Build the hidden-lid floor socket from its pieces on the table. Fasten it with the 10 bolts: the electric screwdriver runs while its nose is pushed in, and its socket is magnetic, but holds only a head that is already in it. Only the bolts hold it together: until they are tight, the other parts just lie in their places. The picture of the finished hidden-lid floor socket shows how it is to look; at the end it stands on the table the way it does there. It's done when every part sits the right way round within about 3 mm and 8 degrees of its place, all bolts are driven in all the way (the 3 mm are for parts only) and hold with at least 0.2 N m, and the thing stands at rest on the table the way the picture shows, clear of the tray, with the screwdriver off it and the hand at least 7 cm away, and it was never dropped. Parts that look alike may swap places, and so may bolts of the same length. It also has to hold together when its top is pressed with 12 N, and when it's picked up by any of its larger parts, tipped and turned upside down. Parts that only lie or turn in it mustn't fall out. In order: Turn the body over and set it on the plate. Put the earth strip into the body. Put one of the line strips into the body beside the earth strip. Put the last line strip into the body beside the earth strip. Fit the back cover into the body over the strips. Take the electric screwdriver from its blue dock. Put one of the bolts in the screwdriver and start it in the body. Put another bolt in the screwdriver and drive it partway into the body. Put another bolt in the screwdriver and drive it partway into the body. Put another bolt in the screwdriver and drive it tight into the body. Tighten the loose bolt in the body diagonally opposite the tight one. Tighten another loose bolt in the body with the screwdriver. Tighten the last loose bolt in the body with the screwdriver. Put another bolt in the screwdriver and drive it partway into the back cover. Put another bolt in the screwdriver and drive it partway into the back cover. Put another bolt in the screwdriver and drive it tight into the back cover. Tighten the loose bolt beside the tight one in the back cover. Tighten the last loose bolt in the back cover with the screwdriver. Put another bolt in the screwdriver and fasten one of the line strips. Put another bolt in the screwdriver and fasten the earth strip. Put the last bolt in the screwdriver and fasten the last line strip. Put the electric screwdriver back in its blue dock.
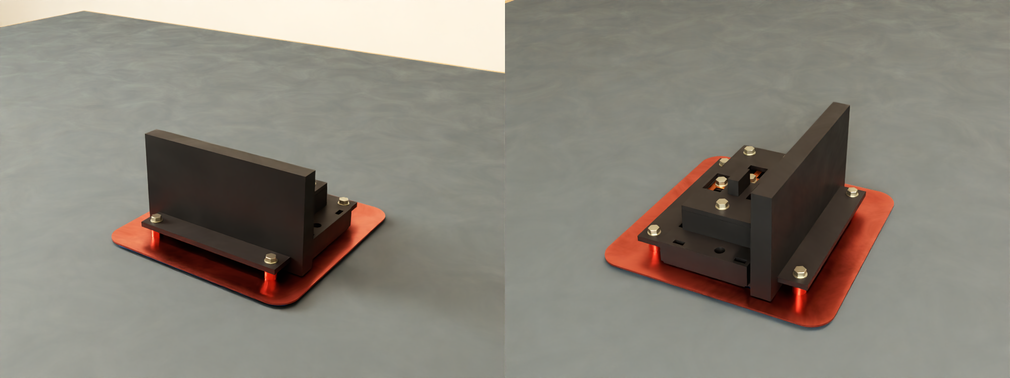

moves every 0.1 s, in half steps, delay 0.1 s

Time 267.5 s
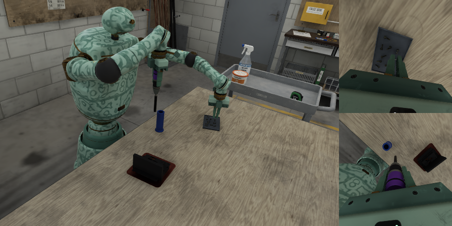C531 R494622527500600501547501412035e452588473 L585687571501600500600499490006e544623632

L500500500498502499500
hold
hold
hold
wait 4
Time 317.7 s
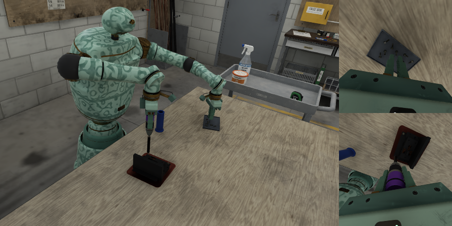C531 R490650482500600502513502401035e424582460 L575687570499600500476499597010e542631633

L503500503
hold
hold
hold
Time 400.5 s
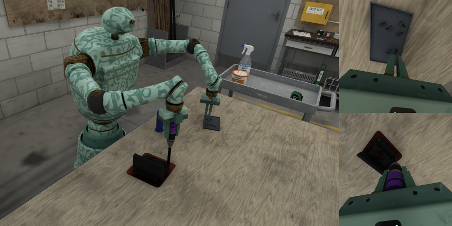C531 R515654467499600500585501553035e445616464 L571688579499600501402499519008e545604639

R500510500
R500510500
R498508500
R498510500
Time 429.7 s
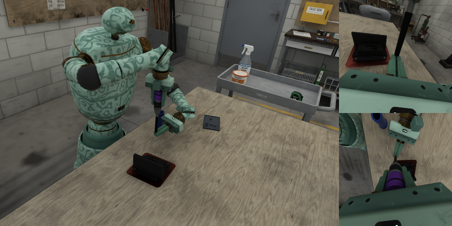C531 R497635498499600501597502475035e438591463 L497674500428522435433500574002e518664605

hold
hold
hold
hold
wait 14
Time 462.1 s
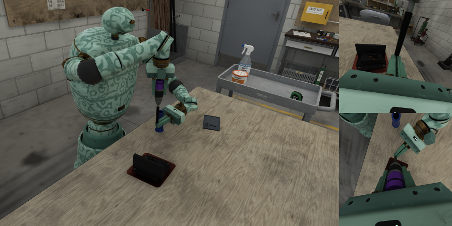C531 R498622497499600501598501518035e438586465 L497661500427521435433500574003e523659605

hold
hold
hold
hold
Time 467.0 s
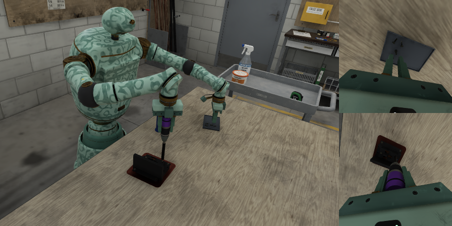C531 R507644462499600501598501518035e438607460 L579687562501600501506499600014e542632623

hold
hold
hold
hold
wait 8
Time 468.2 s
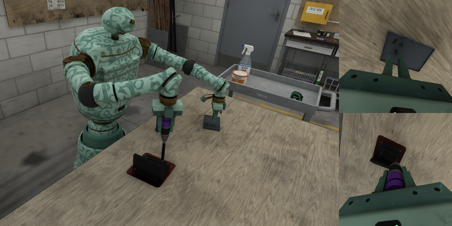C531 R507644462499600501598501518035e438607460 L579687562501600501506499600014e542632623

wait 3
R500498502
R500500500
R498502500
R498504500
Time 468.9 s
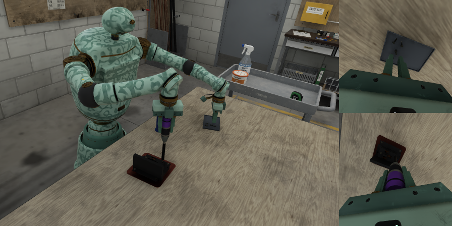C531 R507645462499600501598501518035e439607460 L579687562501600501506499600014e542632623

R498504500
R498502500
hold
hold
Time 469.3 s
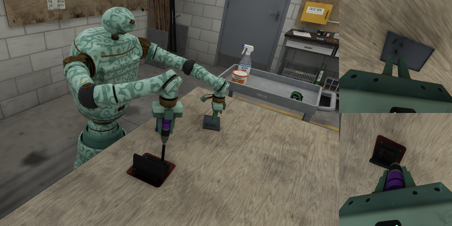C531 R507646462499600501598501518035e438608460 L579687562501600501506499600014e542632623

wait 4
R499498502
R499502502
R499504502
R499502502
R499502502
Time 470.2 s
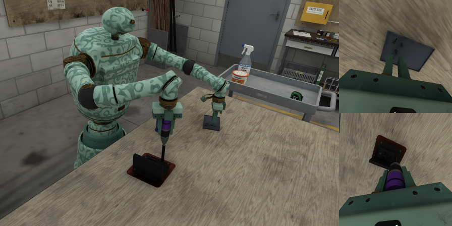C531 R507647462499600501598501518035e438609460 L579687562501600501506499600014e542632623

R499502502
R499502502
R500504502
R500506500
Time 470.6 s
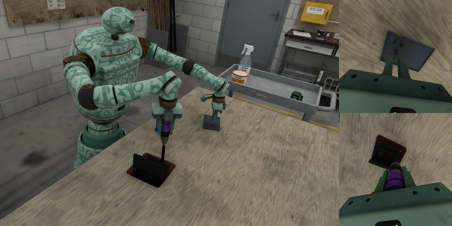C531 R507648462499600500598501518035e438609460 L579687562501600501506499600014e542632623

R498506500
R498506500
L500498500
hold
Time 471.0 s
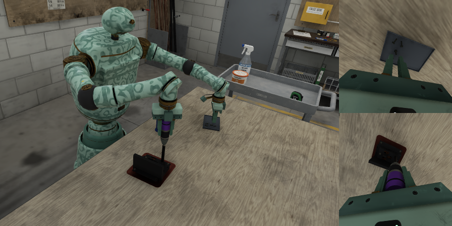C531 R507648462499600500598501518035e438610460 L579687562501600501506499600014e542632623

R499506502
hold
hold
hold
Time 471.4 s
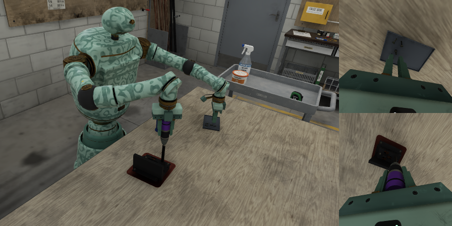C531 R507649462499600500598501518035e438610460 L579687562501600501506499600014e542632622

hold
hold
hold
hold
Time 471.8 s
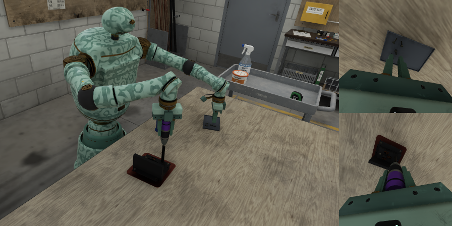C531 R507649462499600500598501518035e438610460 L579687562501600501506499600014e542632622

hold
hold
hold
hold
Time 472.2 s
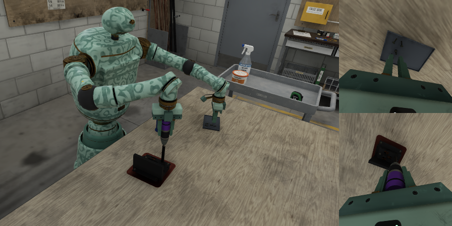C531 R507649462499600500598501518035e438610460 L579687562501600501506499600014e542632622

hold
hold
hold
hold
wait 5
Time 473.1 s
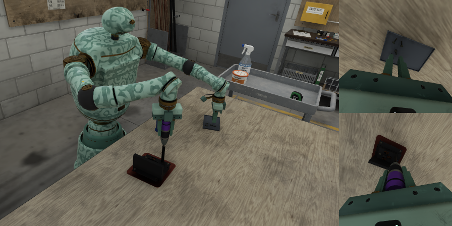C531 R507649462499600500598501518035e438610460 L579687562501600501506499600014e542632622

hold
hold
hold
hold
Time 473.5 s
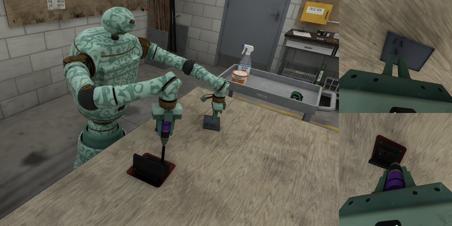C531 R507649462499600500598501518035e438610460 L579687562501600501506499600014e542632622

hold
hold
hold
hold
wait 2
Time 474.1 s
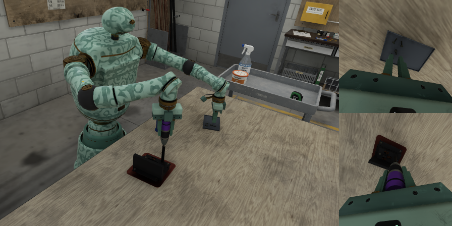C531 R507649462499600500598501518035e438610460 L579687562501600501506499600014e542632622

hold
hold
hold
hold
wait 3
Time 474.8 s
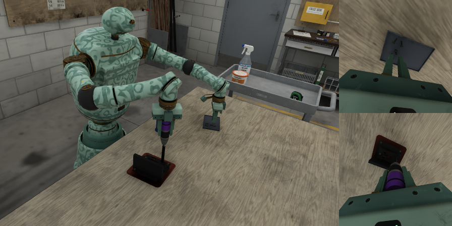C531 R507649462499600500598501518035e438610460 L579687562501600501506499600014e542632622

hold
hold
hold
hold
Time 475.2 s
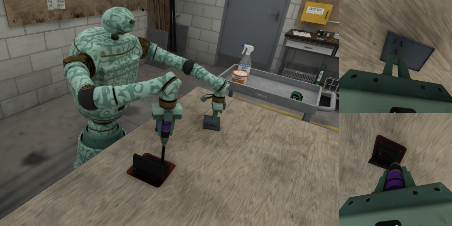C531 R507649462499600500598501518035e438610460 L579687562501600501506499600014e542632622

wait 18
R500504500502500500505
R500502500 L496502501
R500500500 L492508500
R499494502 L487514499502502500500
R499488502 L487516499
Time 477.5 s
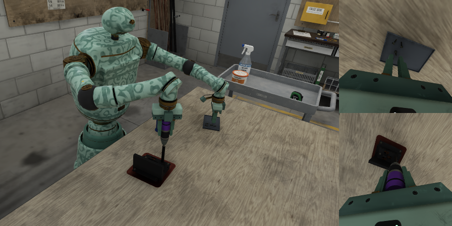C531 R507648462499600501598501518035e438610460 L578688562501600501506499600014e542633623

R499474502 L487516499500502500500e494516501
R499456502 L490514502
R499448502 L494512501
R498444500 L498512500
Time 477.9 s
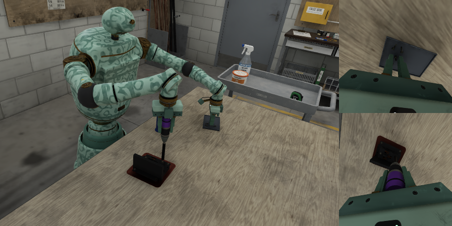C531 R507645462499600501598500518035e438607460 L576691562501600502507498600014e541635623

R498450499 L498510500
R498460500 L498506500
R498474500 L500502500
hold
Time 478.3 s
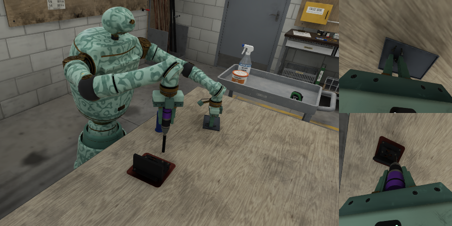C531 R507634462499600501598501518035e439600461 L576694562501600502507498600014e540637623

hold
L499498502500500500496
L499498502
L499498502500500500497
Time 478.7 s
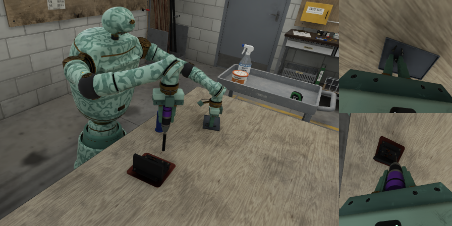C531 R507633462499600501598501518035e439599461 L576694562501600502507498600010e540637623

hold
L500498500
hold
hold
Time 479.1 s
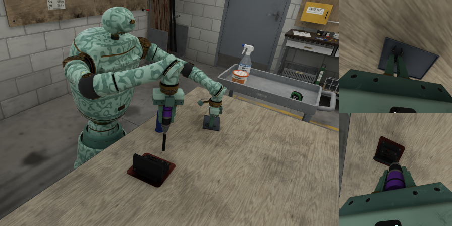C531 R507633462499600501598501518035e439599461 L576694562501600502507498600008e540637623

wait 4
L499494502
L500488502
R499496502 L503486512
L506486523
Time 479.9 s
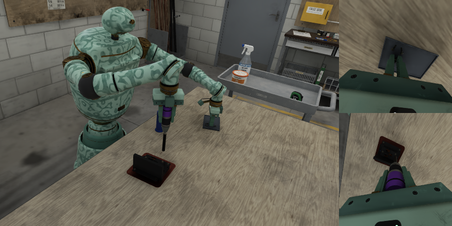C531 R507633462499600501598501518035e439599461 L577693562501600502507498600008e541636623

L510492530
L512500532
L508506523
L503510512
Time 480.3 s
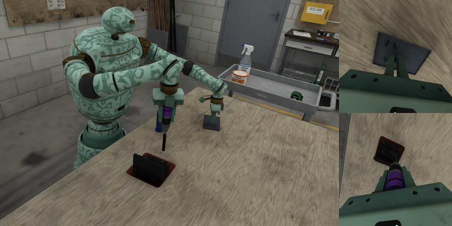C531 R507633462499600501598501518035e439599461 L579691568501600502507498600008e541635628

L501510504
L500508502
L498502500
hold
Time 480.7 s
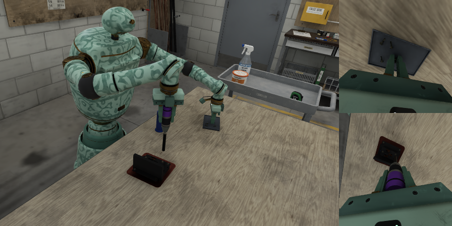C531 R507633462499600501598501518035e439599461 L579694569501600502507498600008e541636629

hold
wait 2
L498498500500500500505
hold
hold
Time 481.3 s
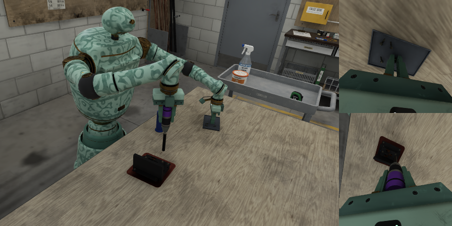C531 R507633462499600501598501518035e439599461 L579694569501600502507498600008e541636629

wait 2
L498496500
L500490500
L502484501
L507478502
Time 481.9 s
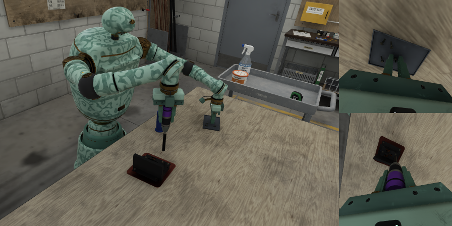C531 R507633462499600501598501518035e439599461 L579693569501600502507498600013e541636629

L513476501
L514480498
L510486499
L506492500
